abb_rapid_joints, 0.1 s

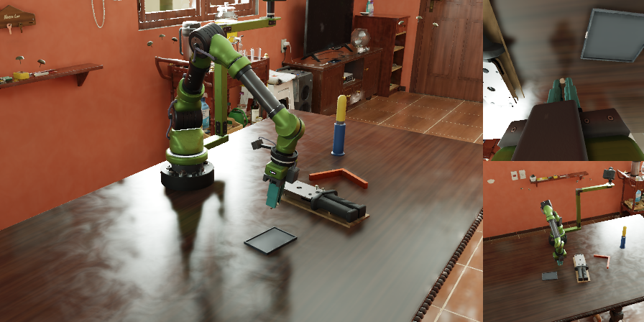R joints 34 33 30 106 -38 68 -19, 365 -71 58, -20 1 -98, 9 -100 -3, 11. Camera 1021 -1156 658, -54 76 -36, 82 58 1
MoveAbsJ [34.0,32.7,29.9,105.9,-37.5,68.4,-18.9], vmax, fine, tool0;
g_MoveTo 10.6;

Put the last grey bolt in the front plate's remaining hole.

MoveAbsJ [35.0,29.2,32.8,111.5,-36.3,61.8,-21.3], vmax, fine, tool0;
g_MoveTo 0.0;
